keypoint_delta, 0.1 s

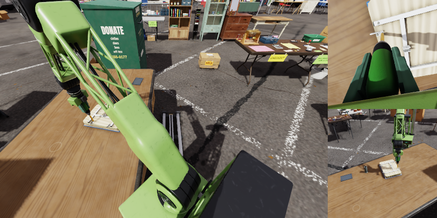R -545 619 611, 0 100 0, 20 0 98, 33. Base. Camera 790, 0 71 71, 100 0 0

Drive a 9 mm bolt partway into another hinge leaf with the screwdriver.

R513481497507500532493500468
